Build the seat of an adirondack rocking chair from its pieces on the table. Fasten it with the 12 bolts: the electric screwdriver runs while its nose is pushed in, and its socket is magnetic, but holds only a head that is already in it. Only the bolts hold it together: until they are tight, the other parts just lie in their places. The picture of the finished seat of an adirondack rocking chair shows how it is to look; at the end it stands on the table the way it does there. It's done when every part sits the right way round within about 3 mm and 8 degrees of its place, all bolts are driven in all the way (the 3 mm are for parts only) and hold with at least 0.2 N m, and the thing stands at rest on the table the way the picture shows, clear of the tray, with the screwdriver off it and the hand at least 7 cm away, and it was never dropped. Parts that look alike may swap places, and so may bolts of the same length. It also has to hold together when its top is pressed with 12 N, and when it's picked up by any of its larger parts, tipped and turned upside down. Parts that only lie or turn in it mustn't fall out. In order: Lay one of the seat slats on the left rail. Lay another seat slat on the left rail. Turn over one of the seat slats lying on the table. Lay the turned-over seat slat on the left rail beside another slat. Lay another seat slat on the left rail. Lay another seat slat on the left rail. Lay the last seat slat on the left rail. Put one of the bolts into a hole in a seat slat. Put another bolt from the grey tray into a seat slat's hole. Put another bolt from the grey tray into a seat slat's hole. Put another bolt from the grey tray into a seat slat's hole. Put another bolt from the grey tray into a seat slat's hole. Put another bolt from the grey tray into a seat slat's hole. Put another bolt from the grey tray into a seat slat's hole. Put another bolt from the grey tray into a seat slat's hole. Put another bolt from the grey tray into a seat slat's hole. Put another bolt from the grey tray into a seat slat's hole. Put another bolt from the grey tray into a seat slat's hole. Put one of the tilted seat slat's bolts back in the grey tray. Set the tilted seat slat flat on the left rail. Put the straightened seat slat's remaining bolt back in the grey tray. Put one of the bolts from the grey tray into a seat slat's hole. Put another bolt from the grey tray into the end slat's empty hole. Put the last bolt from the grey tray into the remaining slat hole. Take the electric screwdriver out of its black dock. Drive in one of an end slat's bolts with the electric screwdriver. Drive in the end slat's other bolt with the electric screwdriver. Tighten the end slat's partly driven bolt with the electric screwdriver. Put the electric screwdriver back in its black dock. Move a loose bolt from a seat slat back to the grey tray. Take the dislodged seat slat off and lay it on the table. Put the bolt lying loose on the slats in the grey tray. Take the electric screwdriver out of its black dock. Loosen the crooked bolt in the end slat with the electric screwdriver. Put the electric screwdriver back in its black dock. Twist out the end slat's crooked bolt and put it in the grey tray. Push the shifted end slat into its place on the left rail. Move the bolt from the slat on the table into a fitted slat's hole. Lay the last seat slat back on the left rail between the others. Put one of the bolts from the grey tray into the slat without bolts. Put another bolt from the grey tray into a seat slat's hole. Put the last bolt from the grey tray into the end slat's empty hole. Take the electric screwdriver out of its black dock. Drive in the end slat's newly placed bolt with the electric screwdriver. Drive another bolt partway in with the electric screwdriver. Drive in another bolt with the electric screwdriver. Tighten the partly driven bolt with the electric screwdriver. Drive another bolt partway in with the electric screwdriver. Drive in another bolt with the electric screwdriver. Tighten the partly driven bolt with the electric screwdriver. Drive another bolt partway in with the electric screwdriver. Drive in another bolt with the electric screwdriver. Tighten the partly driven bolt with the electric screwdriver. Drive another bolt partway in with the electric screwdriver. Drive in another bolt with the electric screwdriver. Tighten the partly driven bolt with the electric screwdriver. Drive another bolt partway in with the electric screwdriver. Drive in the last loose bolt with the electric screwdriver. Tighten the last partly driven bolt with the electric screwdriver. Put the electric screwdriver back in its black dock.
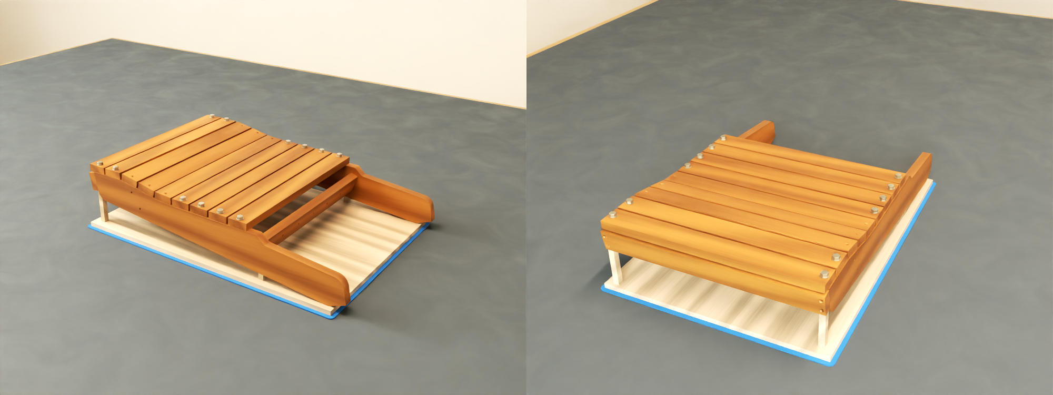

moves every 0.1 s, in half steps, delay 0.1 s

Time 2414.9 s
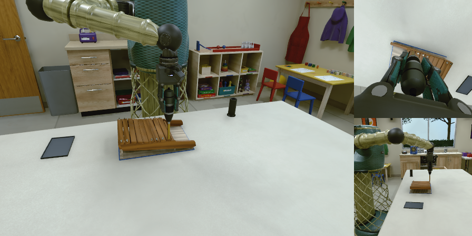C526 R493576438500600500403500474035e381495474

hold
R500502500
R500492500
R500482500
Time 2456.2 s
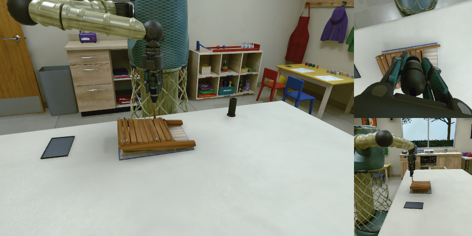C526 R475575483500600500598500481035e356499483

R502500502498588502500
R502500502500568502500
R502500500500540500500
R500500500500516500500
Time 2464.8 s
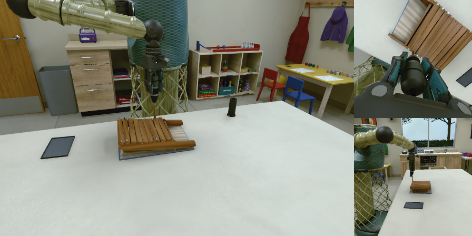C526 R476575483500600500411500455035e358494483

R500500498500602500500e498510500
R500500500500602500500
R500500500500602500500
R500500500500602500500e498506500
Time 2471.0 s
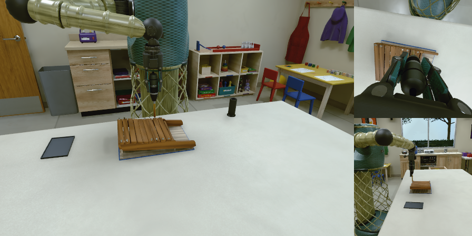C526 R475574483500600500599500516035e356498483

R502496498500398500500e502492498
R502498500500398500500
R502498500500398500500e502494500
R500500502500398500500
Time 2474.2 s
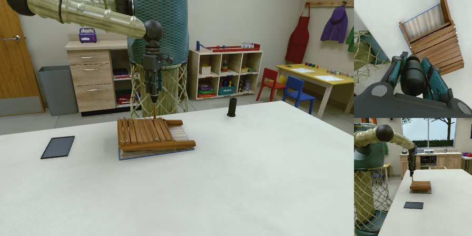C526 R476575482500600501456501410035e358491483

R502498504
R500498504
R498498502
hold
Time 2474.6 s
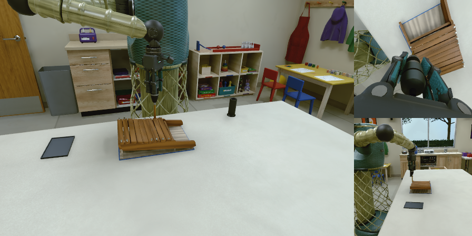C526 R476575483500600500456499410035e359491483

R498498498502500500500
Re498508500
R502500500
hold
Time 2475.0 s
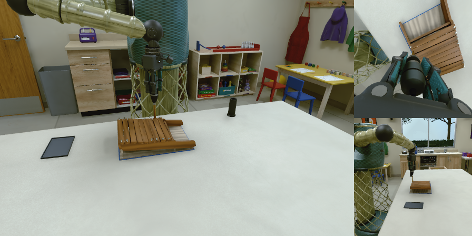C526 R475575483500600500456500410035e358492483

hold
R500500502500514500500
R500500502500536500500
R500500500500562500500
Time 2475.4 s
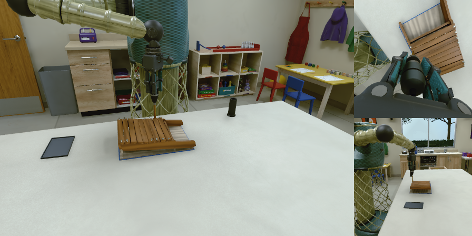C526 R476575483500600500452500412035e358492483

R500500500502586500500e498510502
R500500500502598500500
R500500500500602500500e498512500
R500498500500602500500
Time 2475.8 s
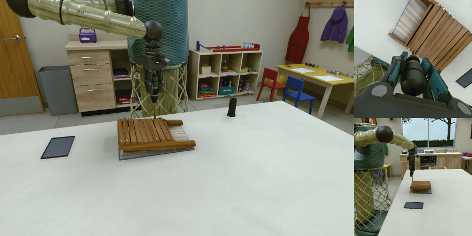C526 R475575482500600500412500453035e358493483

R500500500500602500500
R500500500500602500500e498512502
R500500500500604500500
R500500500500602500500e498512500
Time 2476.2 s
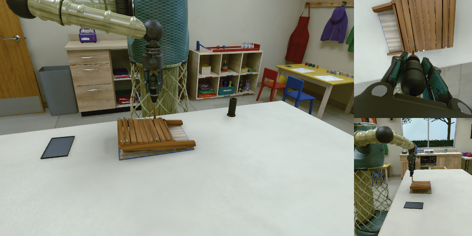C526 R475575482500600500404500528035e357494483

R500500500500602500500
R500500502500602500500
R500500502500602500500e498512502
R500500502500604500500
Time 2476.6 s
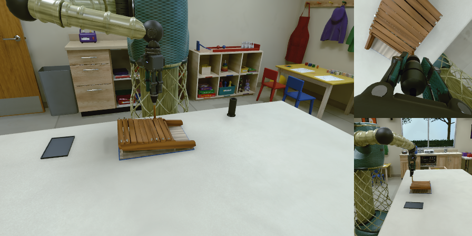C526 R475575482500600500442500582035e357496483

R500500502500604500500e498514502
R500498502500604500500
R500500502500602500500e498510500
R500498500500602500500
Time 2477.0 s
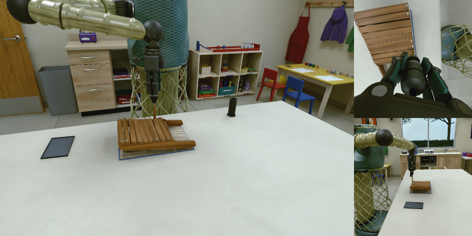C526 R475576483500600500516500599035e357498483

R502500500500602500500e500512500
R502500502500602500500
R500498502500602500500e498512500
R500498502500602500500
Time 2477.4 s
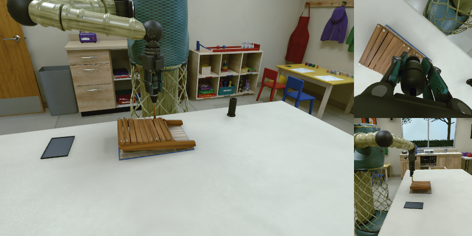C526 R475575483500600500586500551035e356500483

R502500502500602500500e500512500
R502500500500602500500
R502500500500602500500e500512500
R502500500500604500500
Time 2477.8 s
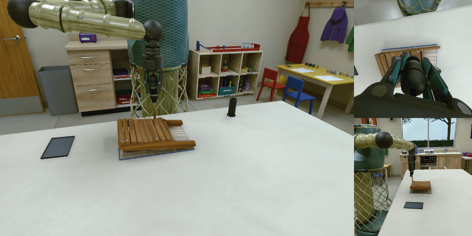C526 R475575483500600500599500487035e356502484

R502500502500592500500e500512500
R502498502500574500500
R500500502500550500500
R500500500500524500500
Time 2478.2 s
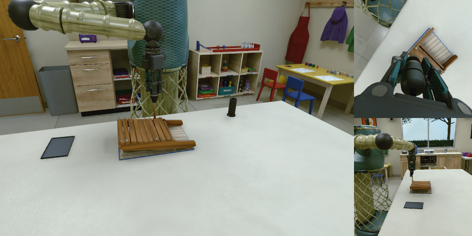C526 R475575483500600500566500425035e356504484

hold
hold
hold
hold
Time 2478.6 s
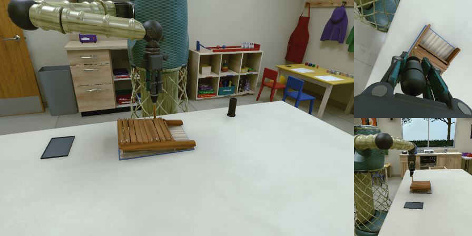C526 R475575483500600500553500415035e356504484

hold
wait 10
R502498500500498500500
R502496500500494500500
R502492500
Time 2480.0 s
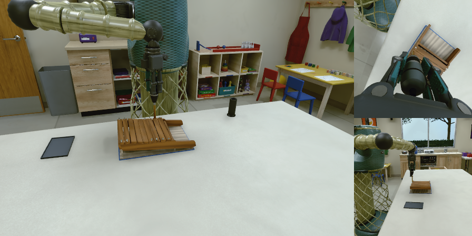C526 R475575483500600500554500416035e356504484

R500488502
R500486502
hold
hold
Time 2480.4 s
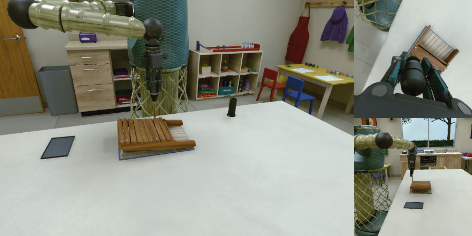C526 R475574483500600500556500417035e356503484

hold
hold
hold
R500498500500488500500
R500498500500466500500
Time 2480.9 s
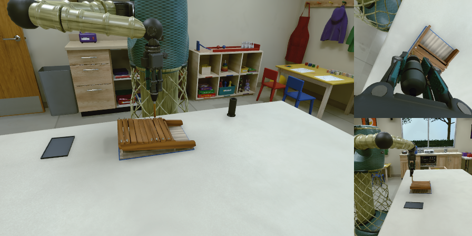C526 R475574483500600500556500417035e356503484

R500498500500440500500e502498500
R500496502500418500500
R500496502500404500500e502498500
R500498500500400500500
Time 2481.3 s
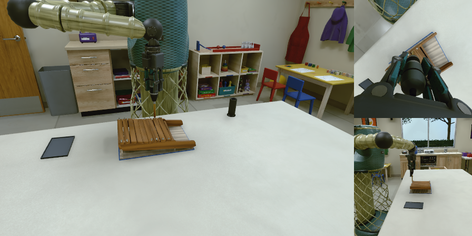C526 R475574483500600500585500447035e356502484

R500498500500396500500
R500496500500398500500e500496500
R500496500500398500500
R500498498500398500500
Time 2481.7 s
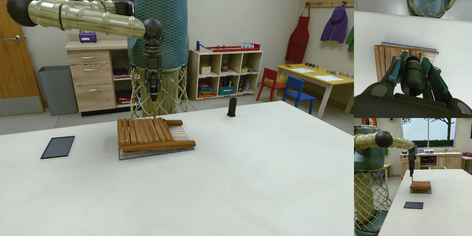C526 R475574483500600500599500510035e356501484

R502498498500396500500e500496500
R502498500500398500500
R500498502502398500500
R500496500502398500500e500496500
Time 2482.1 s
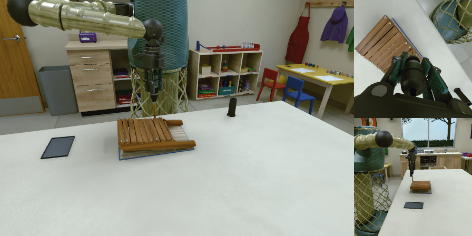C526 R475574483500600500557500582035e356500484

R500498500500398500500
R502498500500398500500
R502498502500398500500e502498498
R502496500500398500500
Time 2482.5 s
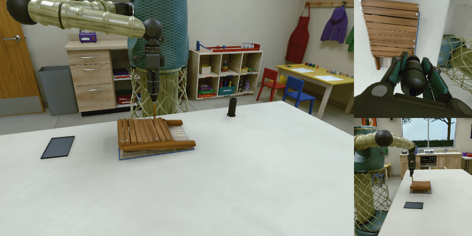C526 R475574482500600500484500599035e356499484

R500498500500398500500e500496500
R500500500500398500500
R502496500500398500500e500498500
R502494502500398500500
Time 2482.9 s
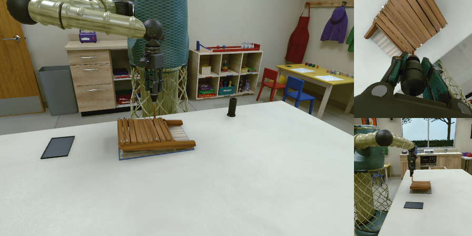C526 R475574482500600500426500567035e356498483

R502498502500398500500
R502496500500398500500e500496500
R502498502500398500500
R500498502500398500500e500500500
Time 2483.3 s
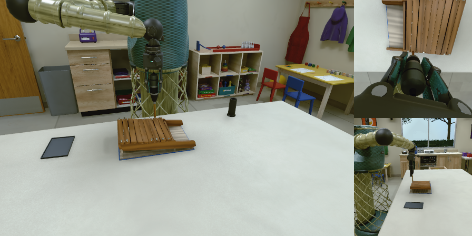C526 R476574482500600500401500487035e357497483

R500498502500396500500
R500498502500406500500
R500498500500424500500e500500500
R500498500500448500500
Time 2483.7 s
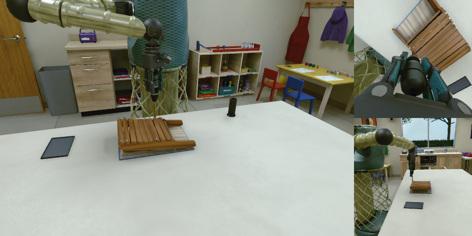C526 R476574483500600500430500429035e357497483

R500500500500474500500
R500504502
hold
R500502502
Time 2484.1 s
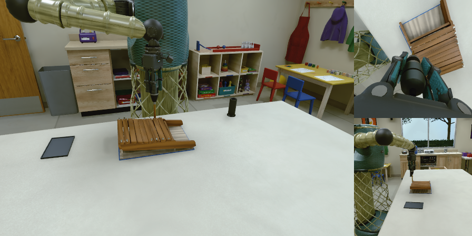C526 R475575483500600500456500410035e357497483

R498500502
hold
R498496500
R500496498
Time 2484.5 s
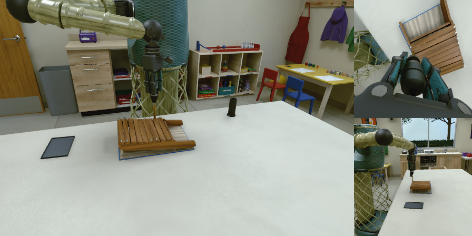C526 R475575483501600500456500410035e356497484

R502496498
R504496498
R506496500
R504496504
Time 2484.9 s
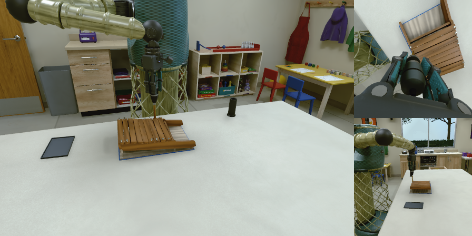C526 R475575482500600501456501410035e356497483

hold
R500496504
R498496502
hold
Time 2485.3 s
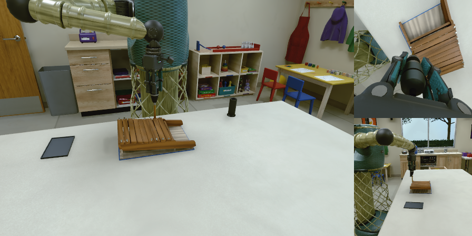C526 R476575483500600500456500410035e357497483

R498498500
R500498498
hold
R502498500
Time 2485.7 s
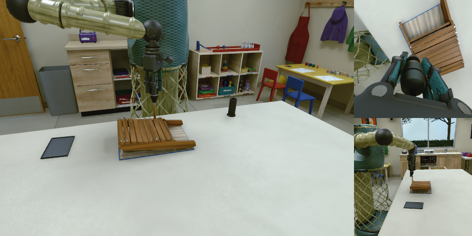C526 R475575483501600500456500410035e356497483

hold
R502500502500508500500
R500500500500528500500
R500500500500554500500e500508500
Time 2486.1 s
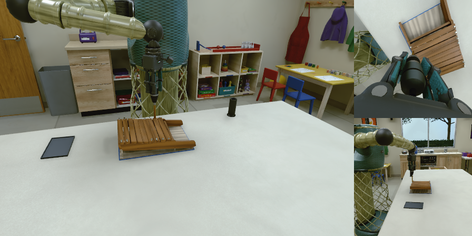C526 R476575483500600500454500411035e357497483

R500500500500580500500
R500500500500596500500
R500500500500600500500e500508500
R500500500500602500500
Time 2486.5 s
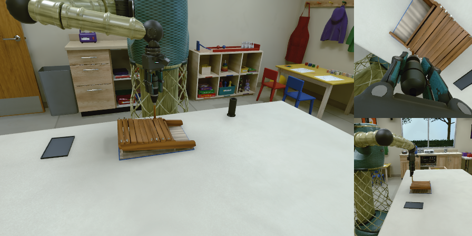C526 R475575482500600500414500448035e357498483

R500500500500602500500
R500500500500602500500e500508500
R502500500500602502500
R500500500500602500500
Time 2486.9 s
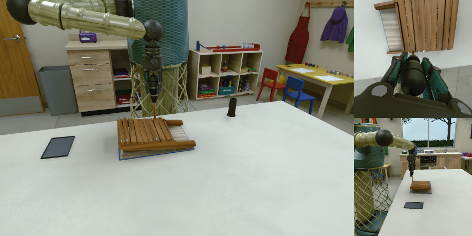C526 R475575482500600500401500513035e356499483

R500500500500604500500e498508502
R500500502498602500500
R500500502498602500500
R500500500500604500500e496508502
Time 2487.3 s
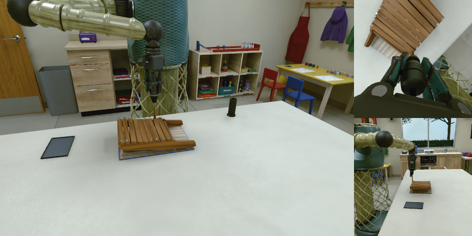C526 R475575482500600500446500584035e356500483

R500500500500604500500
R500500500500604500500
R500500502500602500500
R500500502498602500500e498510500
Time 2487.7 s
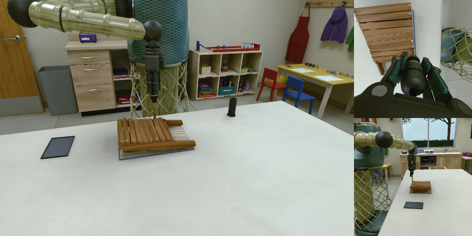C526 R475575483500600500520500598035e356501484

R500500502500602500500
R500500500500602500500
R500498500500602500500e500506500
R502500502498602502500
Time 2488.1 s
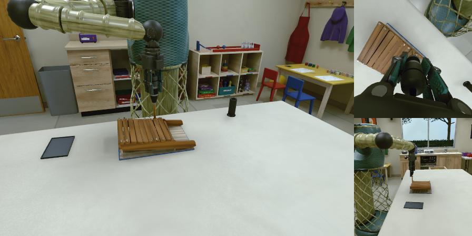C526 R475575483500600500583500556035e356503484

R500500502498602502500
R500500500500604500500e498508500
R500500500500602500500
R500500500500602500500e500510500
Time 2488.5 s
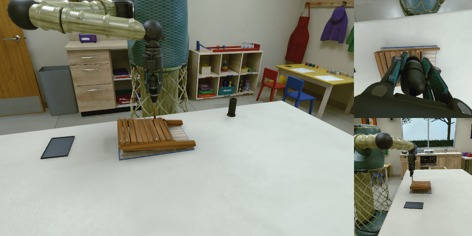C526 R475575483500600500599500483035e355504484

R502500500500598502500
R502500502498582502500e502508498
R500500502500558502500
R500500500500530500500
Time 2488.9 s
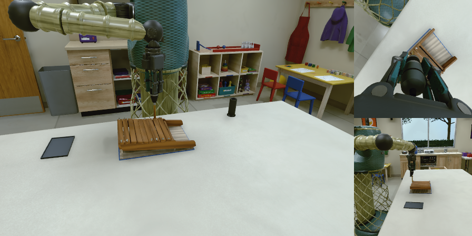C526 R475575483500600500569500428035e356506484

R500500500500510500500
hold
hold
hold
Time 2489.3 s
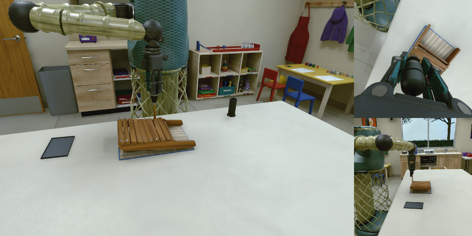C526 R475575483500600500553500415035e355506484

hold
hold
hold
hold
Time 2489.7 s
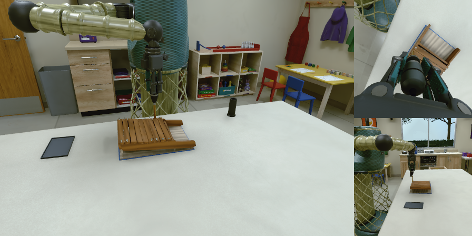C526 R475575483500600500553500415035e355506484

hold
hold
hold
hold
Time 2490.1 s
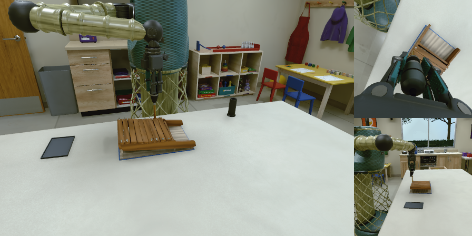C526 R475575483500600500553500415035e355506484

hold
hold
hold
hold
